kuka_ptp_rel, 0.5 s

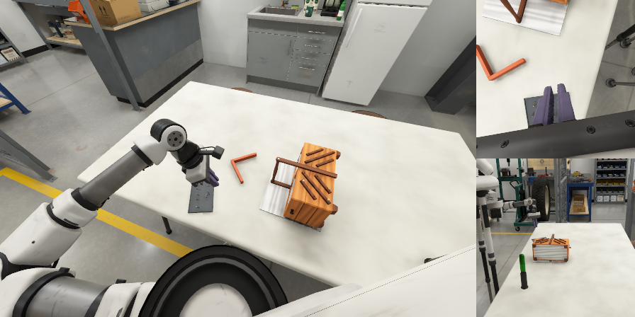R joints -73 83 82 132 75 84 40, 579 -38 176, -7 -38 -92, -99 17 0, 8. Torso joints 636. Base. Head -16 49. Camera 245 -21 664, 63 -18 -76, -27 -96 0

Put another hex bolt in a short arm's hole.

PTP_REL {A1 -10.10, A2 -11.96, A3 4.93, A4 -17.85, A5 -8.30, A6 6.61, A7 32.00}
GRIP(9.0)
